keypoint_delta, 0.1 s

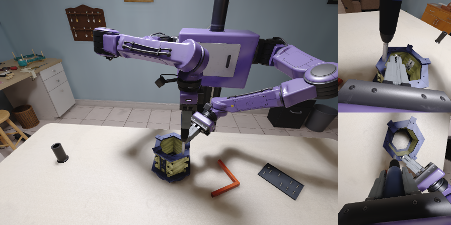R 60 325 435, 0 100 0, 8 0 100, 35. L 69 447 476, -73 40 -56, -61 -2 79, 2. Base. Camera 620, 1 56 83, 100 -1 0

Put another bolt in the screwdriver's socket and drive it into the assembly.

R499504499501500511500500491 L527521483470472539467472526 B500500500
